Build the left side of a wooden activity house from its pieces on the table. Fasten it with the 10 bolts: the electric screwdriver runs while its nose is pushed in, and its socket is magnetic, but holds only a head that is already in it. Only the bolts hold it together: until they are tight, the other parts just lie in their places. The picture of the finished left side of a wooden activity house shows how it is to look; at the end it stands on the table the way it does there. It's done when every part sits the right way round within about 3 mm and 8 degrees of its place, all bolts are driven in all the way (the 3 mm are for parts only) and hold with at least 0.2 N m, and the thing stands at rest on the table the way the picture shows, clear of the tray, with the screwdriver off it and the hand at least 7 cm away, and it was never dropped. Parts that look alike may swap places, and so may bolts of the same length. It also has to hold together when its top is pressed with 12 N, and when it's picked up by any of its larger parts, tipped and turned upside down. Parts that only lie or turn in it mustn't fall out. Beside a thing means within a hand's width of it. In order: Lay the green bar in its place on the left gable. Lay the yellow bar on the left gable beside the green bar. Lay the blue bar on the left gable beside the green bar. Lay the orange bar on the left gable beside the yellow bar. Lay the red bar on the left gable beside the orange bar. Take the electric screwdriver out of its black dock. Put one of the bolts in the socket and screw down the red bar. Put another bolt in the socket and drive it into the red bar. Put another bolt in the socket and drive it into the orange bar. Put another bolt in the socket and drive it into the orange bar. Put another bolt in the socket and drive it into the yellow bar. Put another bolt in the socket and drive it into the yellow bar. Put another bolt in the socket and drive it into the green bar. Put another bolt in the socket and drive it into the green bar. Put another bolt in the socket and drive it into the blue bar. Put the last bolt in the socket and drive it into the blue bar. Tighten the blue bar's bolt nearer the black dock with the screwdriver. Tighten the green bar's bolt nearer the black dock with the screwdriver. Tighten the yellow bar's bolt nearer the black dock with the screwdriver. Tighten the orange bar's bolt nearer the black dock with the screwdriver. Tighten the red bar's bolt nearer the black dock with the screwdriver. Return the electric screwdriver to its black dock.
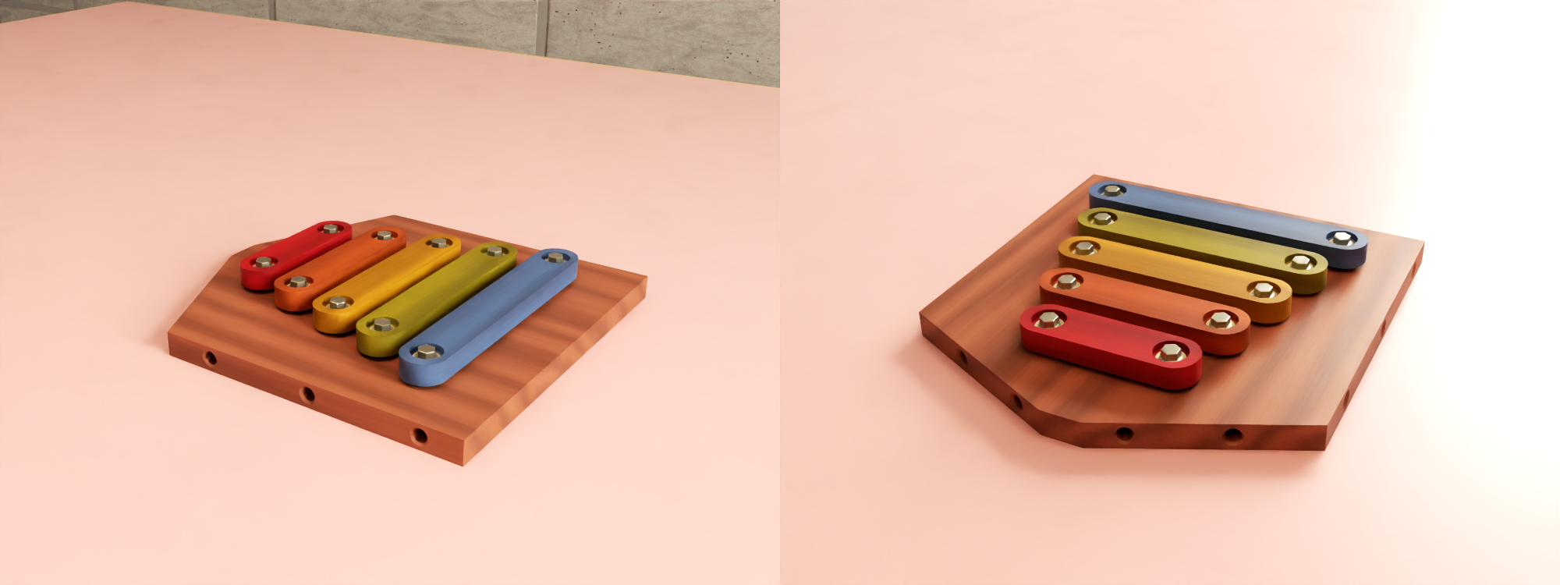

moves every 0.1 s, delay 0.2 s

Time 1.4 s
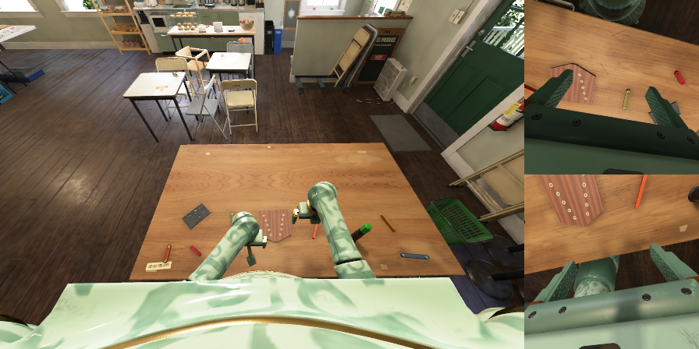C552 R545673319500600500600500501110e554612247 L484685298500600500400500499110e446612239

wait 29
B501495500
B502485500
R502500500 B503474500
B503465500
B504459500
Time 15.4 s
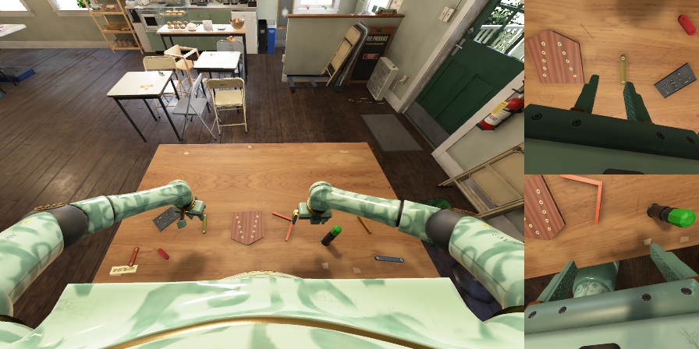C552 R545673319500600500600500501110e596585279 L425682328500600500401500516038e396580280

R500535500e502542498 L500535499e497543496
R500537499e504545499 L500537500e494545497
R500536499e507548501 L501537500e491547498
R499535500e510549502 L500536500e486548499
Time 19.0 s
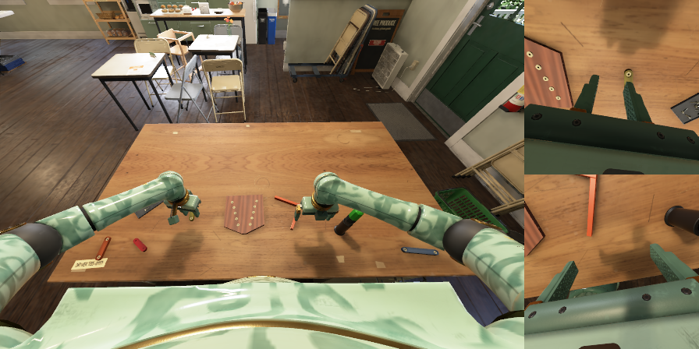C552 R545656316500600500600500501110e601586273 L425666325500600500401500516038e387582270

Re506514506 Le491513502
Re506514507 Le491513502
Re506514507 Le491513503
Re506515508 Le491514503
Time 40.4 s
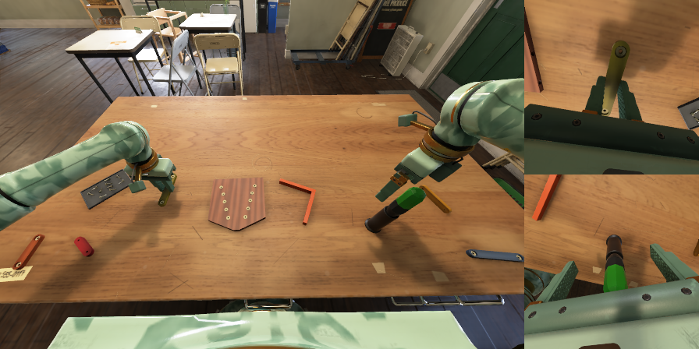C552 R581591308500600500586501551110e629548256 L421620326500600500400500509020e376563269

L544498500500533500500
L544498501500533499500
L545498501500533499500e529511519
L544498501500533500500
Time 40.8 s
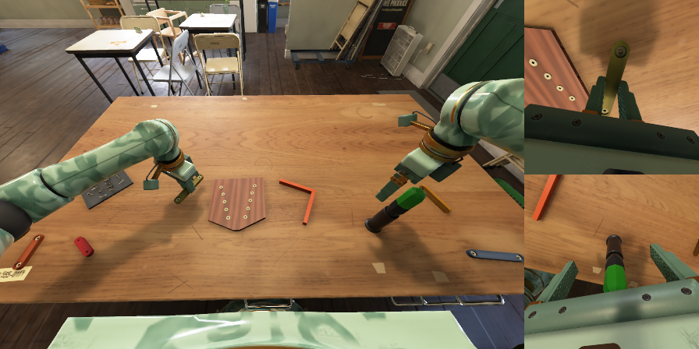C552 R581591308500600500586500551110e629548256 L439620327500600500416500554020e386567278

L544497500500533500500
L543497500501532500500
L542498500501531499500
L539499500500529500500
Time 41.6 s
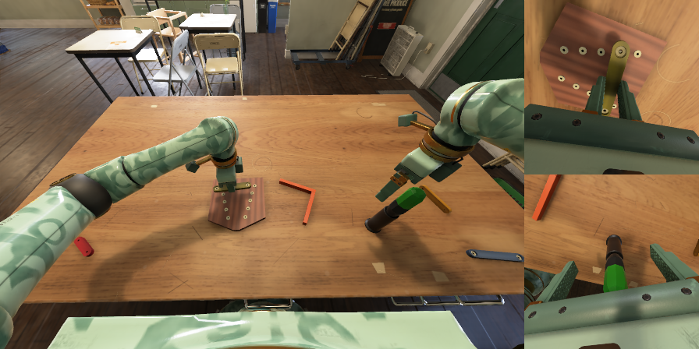C552 R581591308500600500586501551110e629548256 L473619327500600499489500599020e411572291

L501504500500500500500
L500503500
hold
L499500499
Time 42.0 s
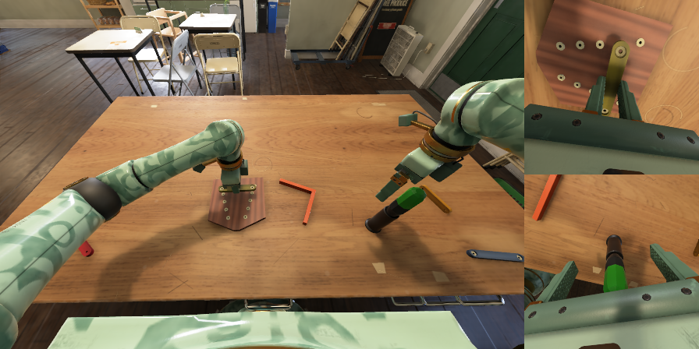C552 R581590308500600500586501551110e630548256 L476621327500600500495500600020e414574291

hold
hold
hold
hold
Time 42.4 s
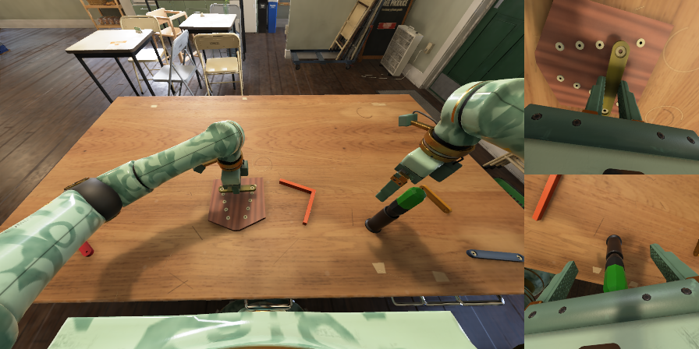C552 R581590308499600500586501551110e629548256 L476621327500600500495500600020e414575291

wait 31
L500502500
L500505500
L499509499
L498512499
L498512500
L499509500
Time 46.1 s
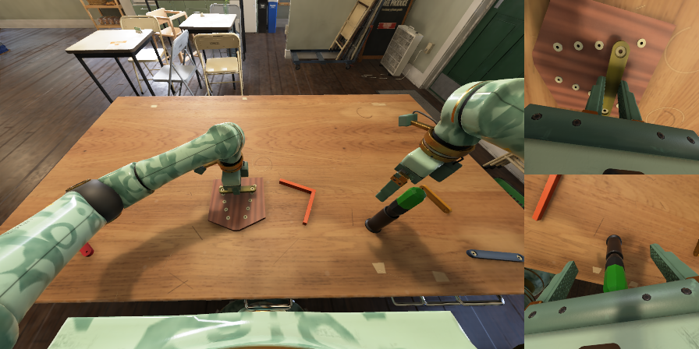C552 R581590308499600500586501551110e629548256 L476623327500600500496500600020e414576290

L500505500
L500503500
L500502500500500501500
L500501499500500501514
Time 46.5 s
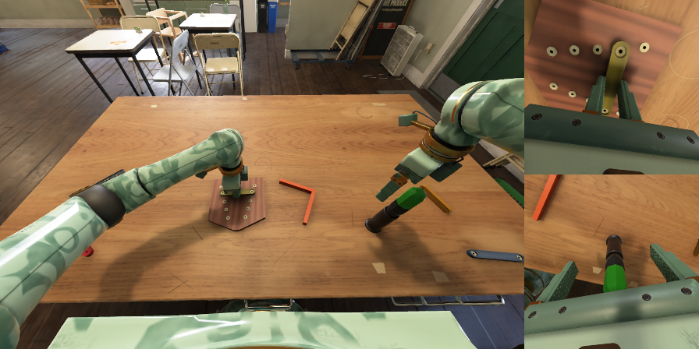C552 R581590308499600500586501551110e629548256 L475628327500600500495500600020e414578289

L500499499500500500509
hold
hold
hold
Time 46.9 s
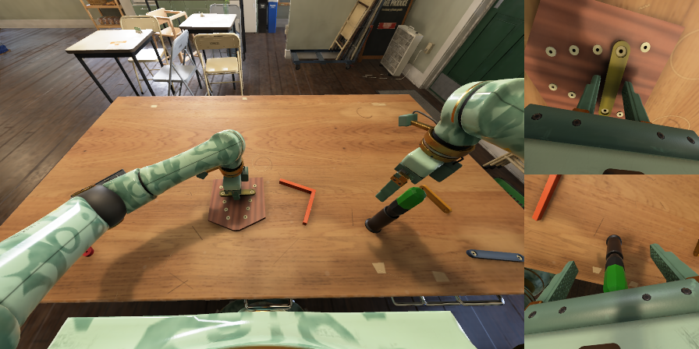C552 R581590308499600500586501551110e629548256 L475628327499600500495500600034e414578289

hold
hold
hold
L500500500
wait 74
R501500500500500500460 L500498500
R504502504500501500460 L500494499
R510505511501501500460 L499488499
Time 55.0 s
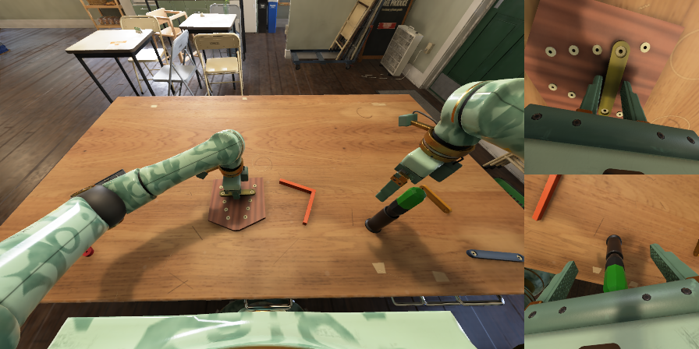C552 R581590308499600500586501551109e629548256 L475628327500600500495500600029e415578289

R517509520501502500460 L497480499
R523513527500503500473 L494473498
R528515531500504499500 L485472495
R531516533500505499500 L475475491
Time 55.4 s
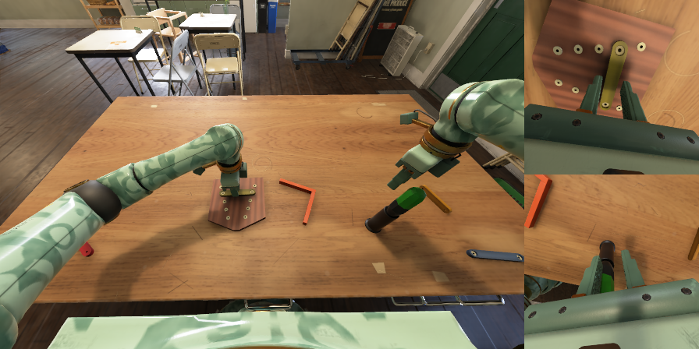C552 R586593314499600500587501549028e629549256 L475622327500600500495500600029e413576290

R532516533501505499500 L465478487e466487490
R531517532501504500500 L459481485
R532517526501504500500 L455482484
R533518517501505499500 L454482485
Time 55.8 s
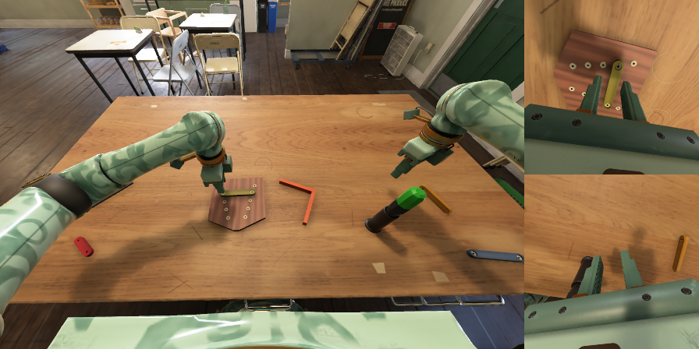C552 R599601328500600499590501543028e626554261 L464612323500600501495499600029e403569290

R535518502501505499500 L455482485
R536519490501505499500 L455481485
R538519482501505499500 L455481484e467485471
R538519478501505499500e511499474 L455482484
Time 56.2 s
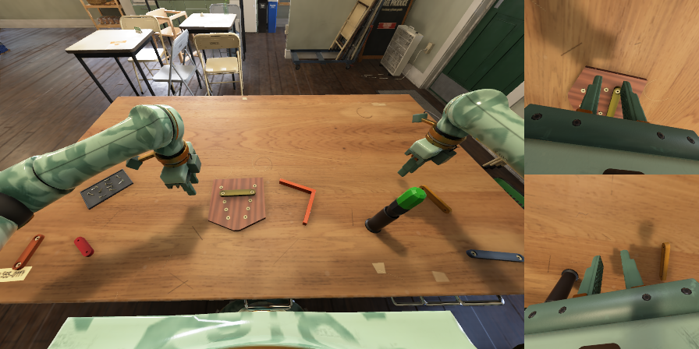C552 R613608332499600499593501537028e624557262 L445605317500600501495499600029e386562281

R535519478501505500500 L455483485499500500500
R532518479500504500500 L455482486
R524512484500503500500 L457482486
R515508489500502499500 L462484487
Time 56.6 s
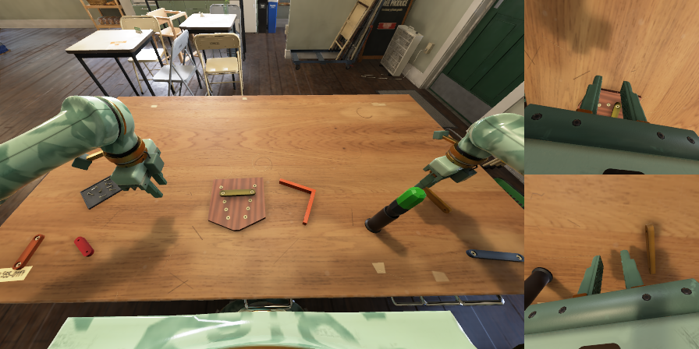C552 R627617324499600500595500531028e628557253 L427597311500600500495500600029e373556268

R507503495 L471488490
L481492493
L491496497
R500500500 L497499499
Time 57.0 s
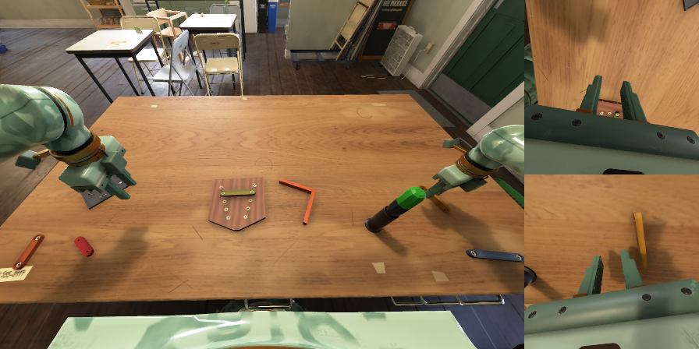C552 R633620320500600500596500529028e630555249 L413591307500600500495500600029e364548255

hold
hold
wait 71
R500499500500500500495
R502500501
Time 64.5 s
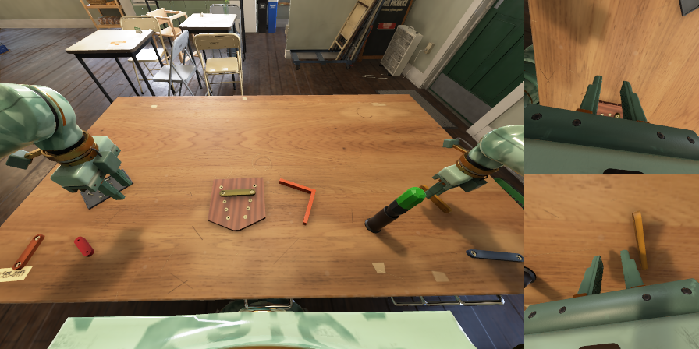C552 R633620320500600500596500529028e630555248 L411591306500600500495500600029e363547253

R504502503
R509504507500499500500
R514505511500498500500
R517507513501498500500
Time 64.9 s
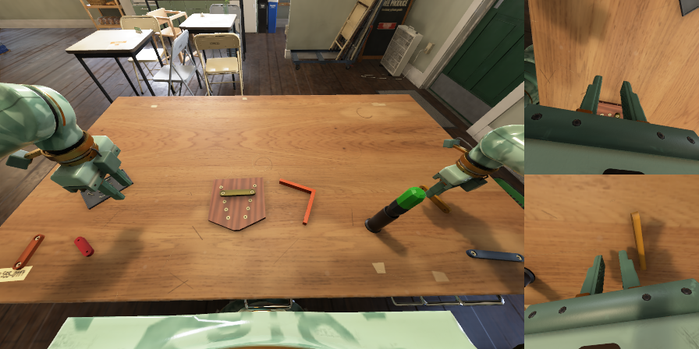C552 R634620321500600500596500529023e630556249 L411591307500600500495500600029e363547253

R517508514501498500500
R515510512500498500500
R511511509
R506512505500499499500
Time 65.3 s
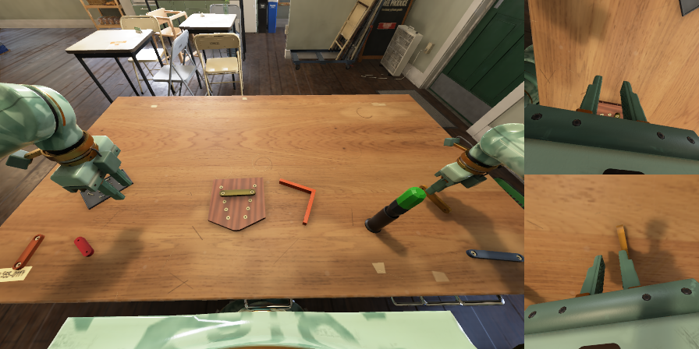C552 R640623326499600500595500531023e626560255 L411591306500600500495500600029e363547253

R503512502
R501510500
R500507499
hold
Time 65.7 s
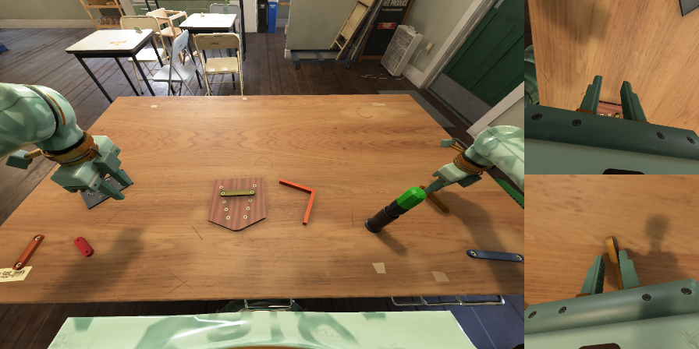C552 R643628329500600500594500533023e623563260 L411591306500600500495500600029e363547253

hold
hold
R500500500500500500494
hold
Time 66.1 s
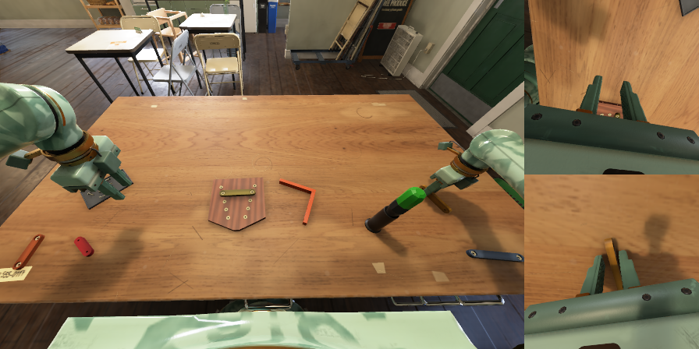C552 R643630328500600500594500533023e623564260 L411591307500600500495500600029e363547253

R500499500500500500494
hold
R500499500501500500496
hold
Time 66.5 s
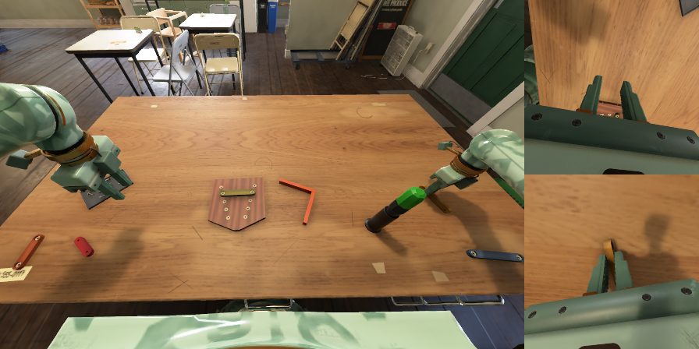C552 R643630328500600500594500533011e623564260 L411591306500600500495500600029e363547253

R500500499500500500500
hold
R500500499500500500497
hold
hold
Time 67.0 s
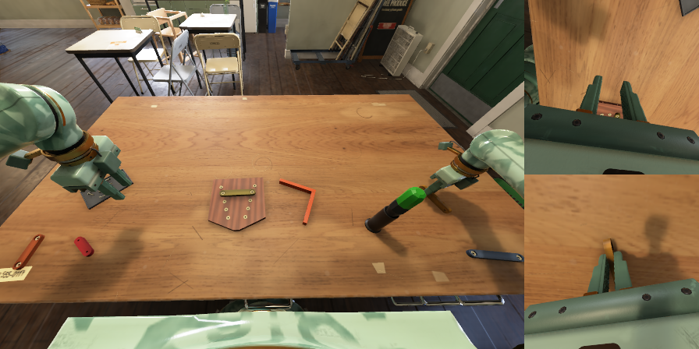C552 R644630328500600501594500533009e623564260 L411591306500600500495500600029e363547253

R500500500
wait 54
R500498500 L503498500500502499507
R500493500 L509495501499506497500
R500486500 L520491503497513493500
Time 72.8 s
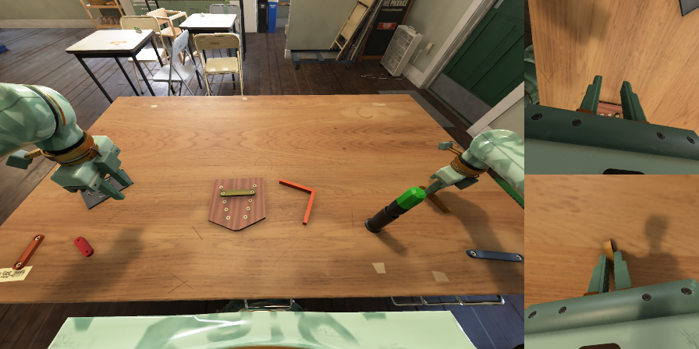C552 R644630328500600500595500533009e623564260 L411591306500600500496500600032e363547253

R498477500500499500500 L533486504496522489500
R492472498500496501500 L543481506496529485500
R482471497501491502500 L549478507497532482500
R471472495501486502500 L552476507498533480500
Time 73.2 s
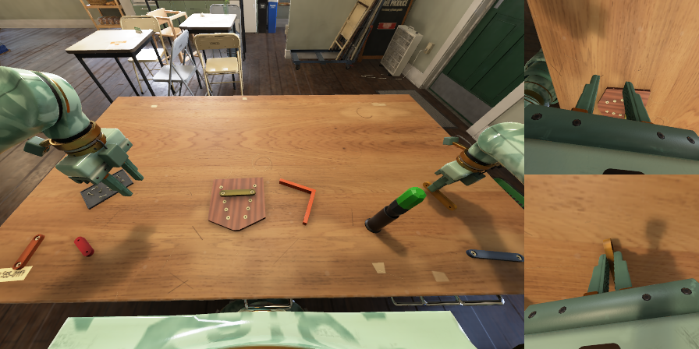C552 R643623329500600501594500534009e624562259 L421586308511599494519504598036e366548259

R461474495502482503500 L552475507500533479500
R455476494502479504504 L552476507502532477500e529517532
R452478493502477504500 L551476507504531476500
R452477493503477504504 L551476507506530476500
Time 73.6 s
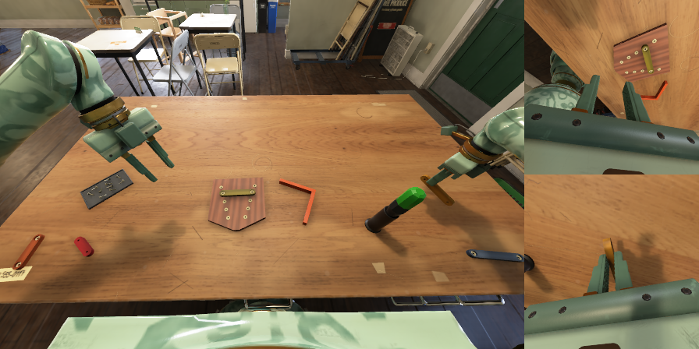C552 R630612327497600503585501553010e628557254 L443576311533593481562494578036e375552273

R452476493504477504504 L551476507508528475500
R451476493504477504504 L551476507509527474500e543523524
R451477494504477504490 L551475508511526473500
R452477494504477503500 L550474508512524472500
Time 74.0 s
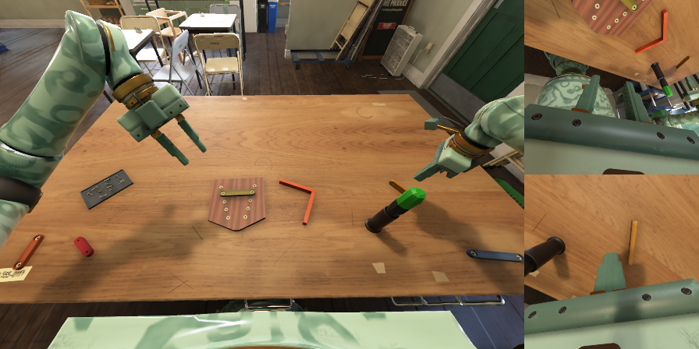C552 R610602324492599506563500577000e630553250 L464566314553579470582462544036e389559285

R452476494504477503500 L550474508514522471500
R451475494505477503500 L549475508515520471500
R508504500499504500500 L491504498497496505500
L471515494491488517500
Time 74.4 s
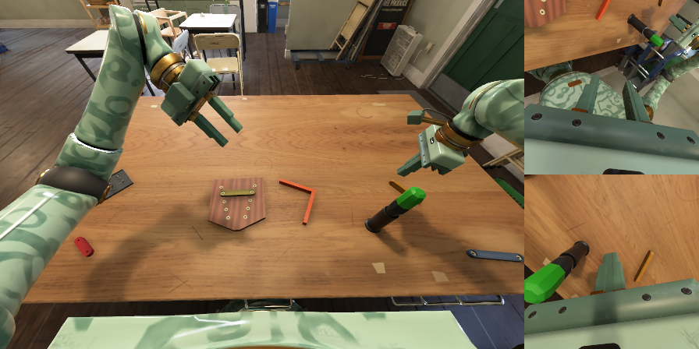C552 R591593322486599509535497594000e630553253 L485555318569561461568427506036e410567294

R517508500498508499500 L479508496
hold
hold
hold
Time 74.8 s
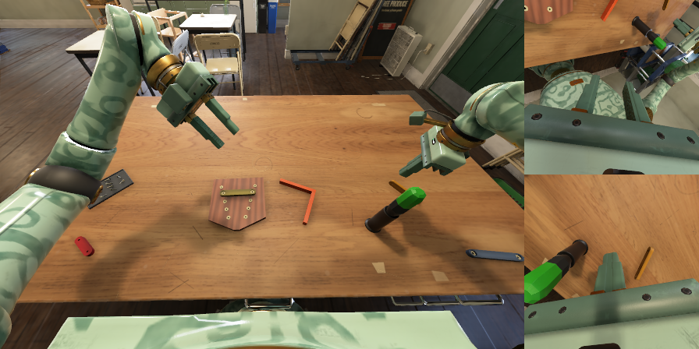C552 R595595322488599508542498591000e630552252 L480558317566565462573434514036e407566294

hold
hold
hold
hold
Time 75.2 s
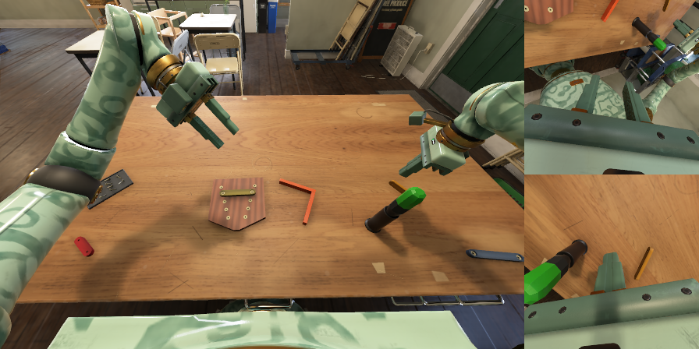C552 R595595322488599508542498591000e630552252 L480558317566565462574434514036e407565293

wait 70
R501501500500501500528
R504505500499503500500
R509512501498508499500
R516521502497513498500
R522528502496517497500
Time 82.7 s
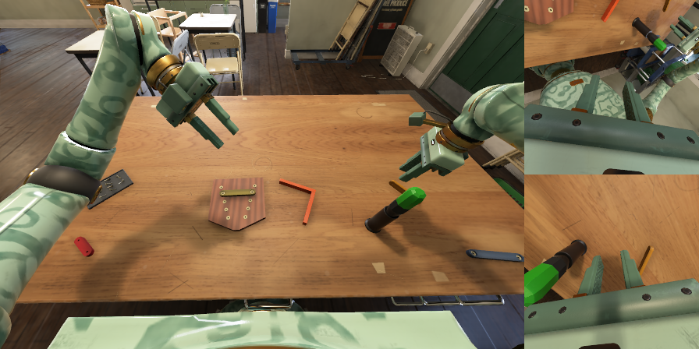C552 R596597323488599507545499589028e630553252 L480558317566565462574434514036e407565293

R526533503496520496500
R527534503496521495500
R525533503496521495500
R521528502497518496500
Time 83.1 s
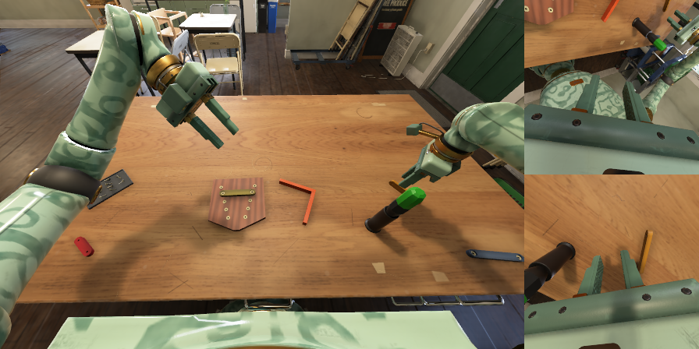C552 R606609324494600504566501575028e629555252 L480558317566565462574434514036e407565293

R516520501499513497500
R510511500500508498500
R504504500
R501501500500501499500
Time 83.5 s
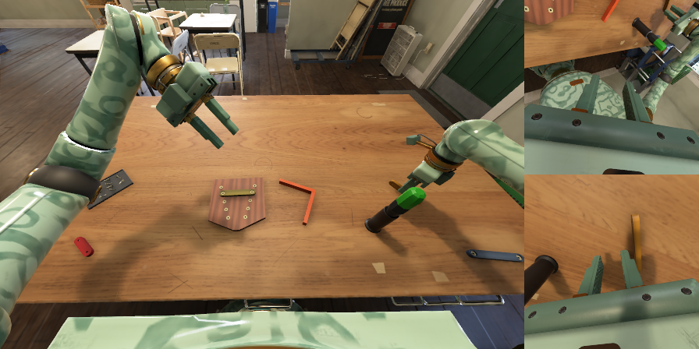C552 R614619325499600501581500558028e627559253 L480558317566565462574434514036e407565293

hold
hold
hold
hold
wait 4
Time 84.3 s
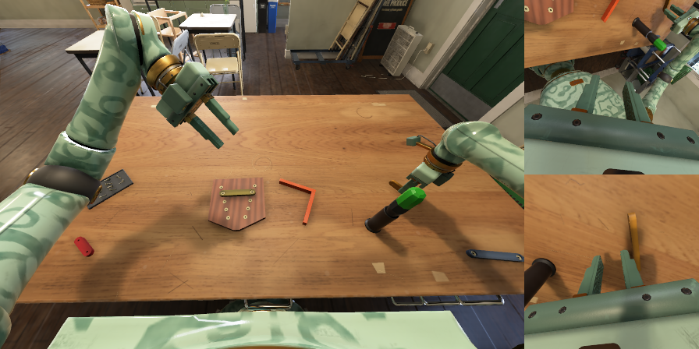C552 R614620325500600501582500557028e627560253 L480558317566565462574434514036e407565293

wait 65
R500499500500500500495
R502500502
R504502506
R507505514
R510508520500501500500
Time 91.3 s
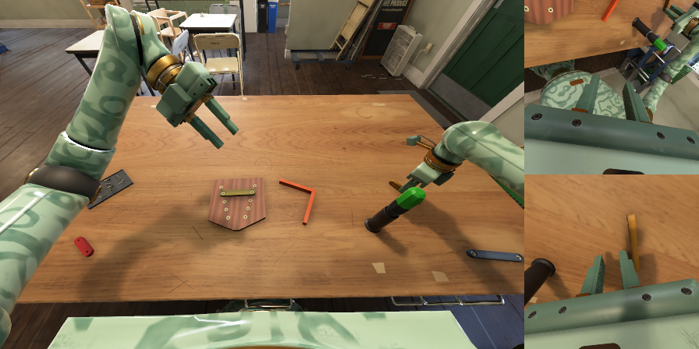C552 R615620325500600501582500557023e627560254 L480558317566565462574434514036e407565293

R510511519
R509513516
R506513510
R503513504
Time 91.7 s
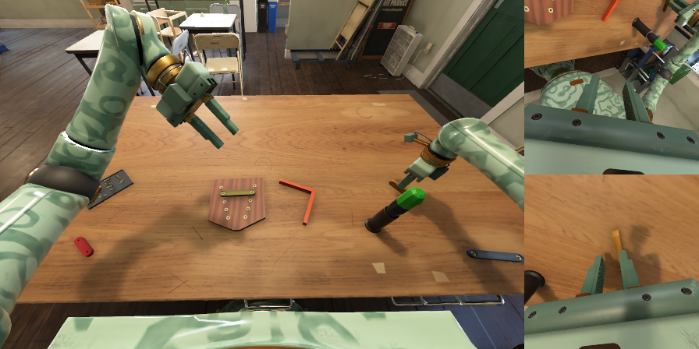C552 R619624333499600500583500556023e623564260 L480558317566565462574434514036e407565293

R501511501
R500508500
R500504499
hold
